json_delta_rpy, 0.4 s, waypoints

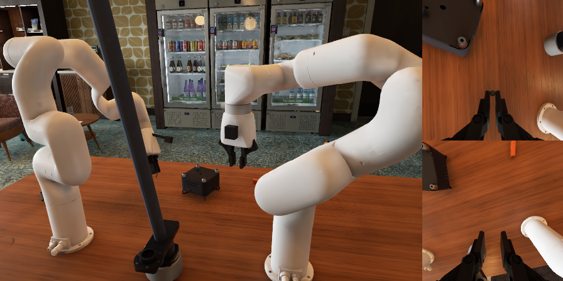R 237 -169 239, 0 0 -100, -31 -95 0, 26. L 361 170 129, -34 -37 -86, -94 4 35, 8. Camera -569 -264 582, 92 20 -33, 21 -98 -2

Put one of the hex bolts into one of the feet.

{"right": {"position": {"x": 0.5, "y": 0.6, "z": 0.6}, "rotation": {"roll": -0.1, "pitch": 0.2, "yaw": 0.0}}, "left": {"position": {"x": 8.3, "y": -133.7, "z": 18.3}, "rotation": {"roll": -17.8, "pitch": -12.8, "yaw": -6.6}, "grip": 0.00}}
